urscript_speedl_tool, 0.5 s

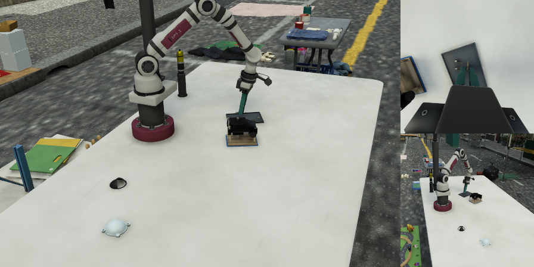R 146 740 1568, -18 98 2, 33 4 94, 8. Camera 1535, -2 47 88, 100 4 0

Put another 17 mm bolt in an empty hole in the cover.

speedl(in_tool([-0.043, -0.132, -0.106, 0.77, -0.25, 0.67]), a=5)
rq_move(254)
